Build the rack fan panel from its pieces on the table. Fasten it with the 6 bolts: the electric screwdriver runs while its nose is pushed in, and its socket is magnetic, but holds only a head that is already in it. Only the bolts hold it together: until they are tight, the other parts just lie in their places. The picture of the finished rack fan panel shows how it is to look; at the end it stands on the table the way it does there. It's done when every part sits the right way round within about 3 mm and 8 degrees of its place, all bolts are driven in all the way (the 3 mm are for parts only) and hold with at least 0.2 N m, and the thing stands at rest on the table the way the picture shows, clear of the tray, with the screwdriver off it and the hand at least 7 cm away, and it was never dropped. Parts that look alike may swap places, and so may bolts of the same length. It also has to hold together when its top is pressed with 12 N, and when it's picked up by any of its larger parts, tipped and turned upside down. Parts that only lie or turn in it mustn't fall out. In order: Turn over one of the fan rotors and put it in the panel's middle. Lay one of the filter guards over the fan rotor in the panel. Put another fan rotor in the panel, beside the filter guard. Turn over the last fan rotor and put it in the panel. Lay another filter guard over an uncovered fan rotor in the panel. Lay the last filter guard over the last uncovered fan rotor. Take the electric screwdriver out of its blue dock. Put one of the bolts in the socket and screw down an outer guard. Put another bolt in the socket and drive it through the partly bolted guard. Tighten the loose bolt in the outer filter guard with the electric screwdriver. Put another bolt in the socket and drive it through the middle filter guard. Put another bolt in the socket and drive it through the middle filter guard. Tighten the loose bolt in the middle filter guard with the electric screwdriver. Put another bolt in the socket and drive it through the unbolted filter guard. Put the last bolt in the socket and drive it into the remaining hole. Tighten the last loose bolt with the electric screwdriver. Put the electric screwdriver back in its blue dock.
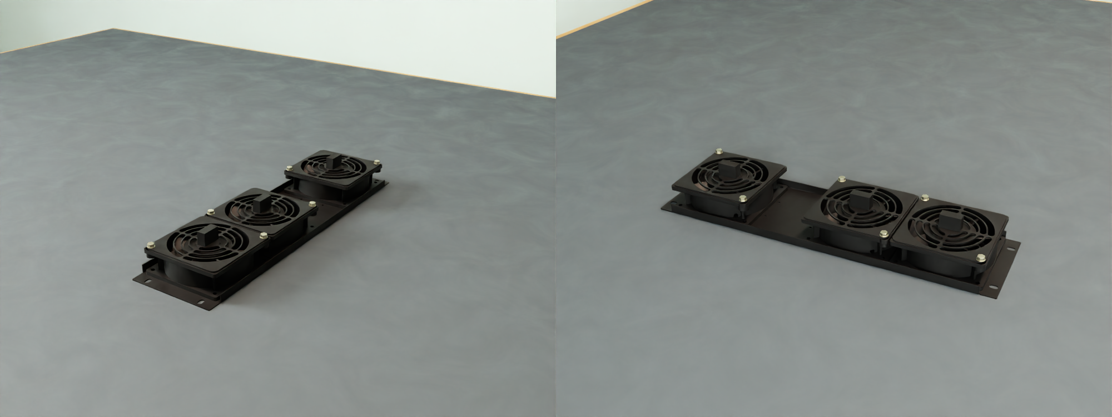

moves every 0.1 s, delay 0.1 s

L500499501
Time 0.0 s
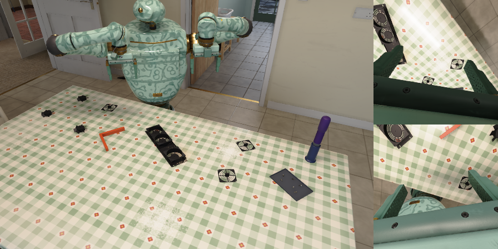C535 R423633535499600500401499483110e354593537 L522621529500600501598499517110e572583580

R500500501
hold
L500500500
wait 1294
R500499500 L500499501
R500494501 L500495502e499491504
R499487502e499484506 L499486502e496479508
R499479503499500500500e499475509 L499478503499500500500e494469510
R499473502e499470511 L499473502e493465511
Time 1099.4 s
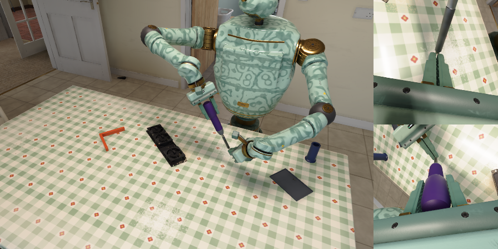C535 R528642466545587479413537467037e462582536 L549681457463564567574477563002e632630454

L500498500
L500498501
L500499503
L499499502
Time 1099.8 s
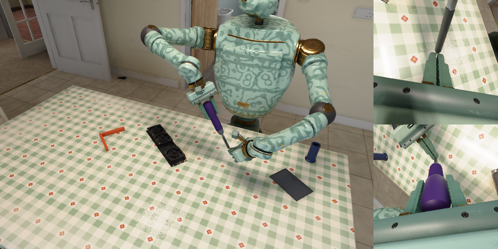C535 R528642466545587479413537467037e462581536 L549681457463565567574477563002e633630454

L498499500
L499498499
L502498501
L501499502
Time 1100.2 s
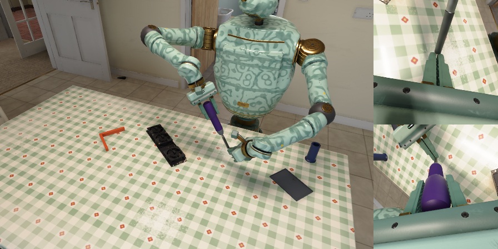C535 R528642466545586478413537467037e462582536 L549680457463564567574477563002e633630454

L499500502
L499499501500500499500
R501498500500501499500 L500498500
R500499500502507498500
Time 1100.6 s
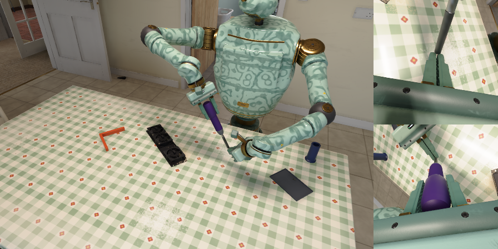C535 R528642466545587479413538469037e462581535 L548680457464565567574476563002e632629454

R500499501506513496500
R500499501508516496500
R500499501508516496500e503491499
R500499501508516496500
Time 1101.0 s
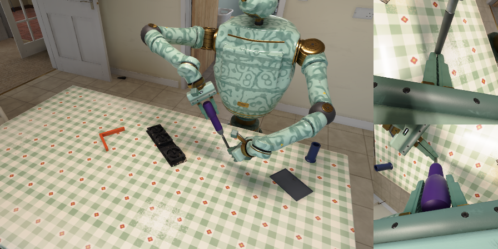C535 R527642466545586478411545495037e462579536 L548680457464565567574476563001e632629454

R500499501508516496500
R500499500508516496500
R500499500508515496500
R501499500508516496500
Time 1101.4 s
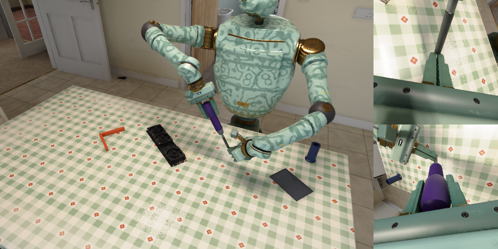C535 R527642467545587479415549518037e463576536 L548680457464565567574476563001e632629454

R501499501508516497500
R501498501508515497500
R500499501508515496500
R500499501508516496500
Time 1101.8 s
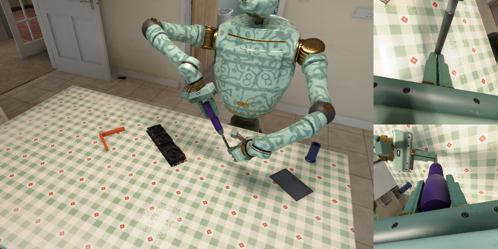C535 R527642467545587479427549547037e464574535 L548680457464565567574476563002e632629454

R500499501508516496500
R501498501508516496500
R501498501508516496500e505489499
R500498501508516496500
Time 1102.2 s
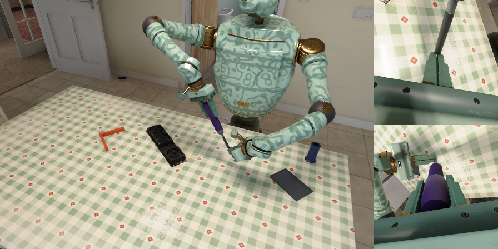C535 R528642467545587479442546567037e465570535 L548680457464565567574476563001e632629454

R500499501507513497500e501498499
R500498501501502499500e496508500 Le500499501
R500499501495491502500
R500500501495492502500
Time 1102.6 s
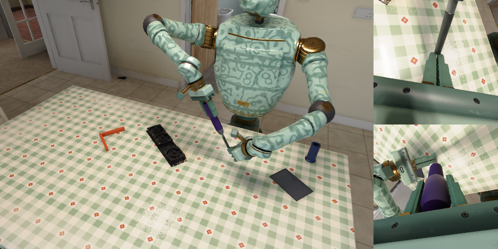C535 R528643468545587479445545570037e465571535 L548681457464565567574476563002e632629454

R500497500498497501500
hold
hold
R500499500
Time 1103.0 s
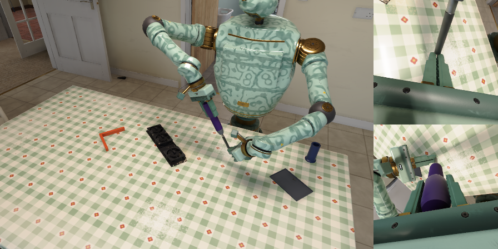C535 R528642468545587479443546568037e465571535 L548680457464565567574476563002e632629454

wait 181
L500500501500500500515
L500500501500500500513
hold
hold
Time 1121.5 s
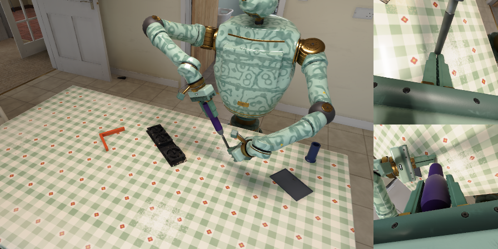C535 R528642467544587479443546568037e465571535 L548680457464565567574476563002e632629454

hold
hold
hold
hold
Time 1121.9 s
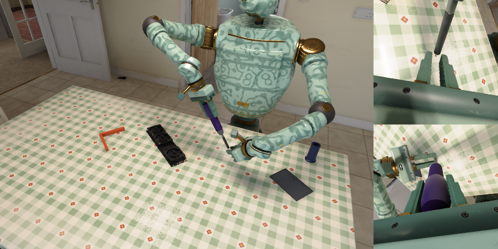C535 R528642467544587479443546568037e465571535 L548680457464565567574476563015e632629454

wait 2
L501499500
L504496496
R500498501 L507493490499500501500
R498494502 L511489485498503502500
R495490504 L515486483496507504500
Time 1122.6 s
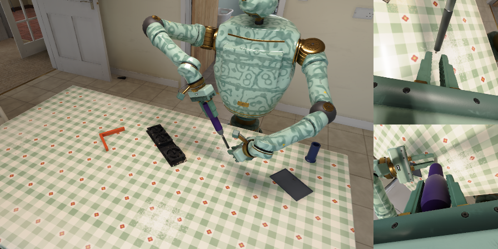C535 R528642468544587479443546568037e465571536 L550679454463565567574477563015e633627453

R485490507501498504500 L515491488491513507500
R476493510503497508500 L514499494487518510505
R468498512504496511500 L514503497484523512500
R464502514505495513500 L515505497482527514497
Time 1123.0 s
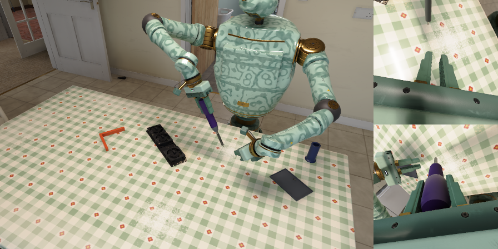C535 R518639471536592484436536567037e463568540 L557676449471572563590499543020e636626452

R463504514505495515500 L517505496481530515500
R463504514505495515500e497499506 L517504495480530516500
R463504514505495515500 L517504496481530516500
R463505514505495515500 L517504496481531515500
